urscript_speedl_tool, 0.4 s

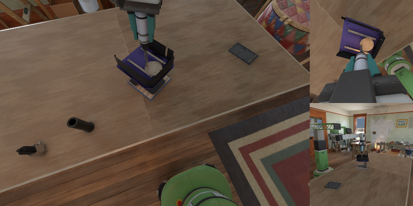R -33 240 318, -1 100 0, 98 0 -20, 36. Base. Head -20 68. Camera 514, 0 93 37, 100 0 0

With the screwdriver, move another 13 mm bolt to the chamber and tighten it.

speedl(in_tool([0.000, 0.000, 0.000, 0.00, 0.00, 0.00]), a=5)
rq_move(254)
set_base([0.000, 0.000, 0.000])
set_head([0.00, 0.00])
